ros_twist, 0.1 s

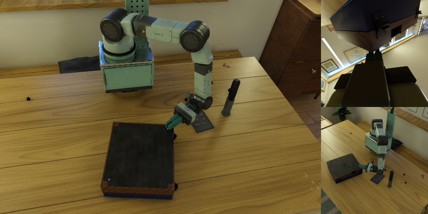R 393 141 108, 52 -85 -3, 85 52 -1, 6. Camera 1063 -76 973, -66 17 -73, 20 98 5

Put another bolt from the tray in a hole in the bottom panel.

twist: {linear: {x: 0.000, y: 0.000, z: -0.013}, angular: {x: 0.00, y: 0.00, z: 0.00}}
gripper: {position: 0.000}
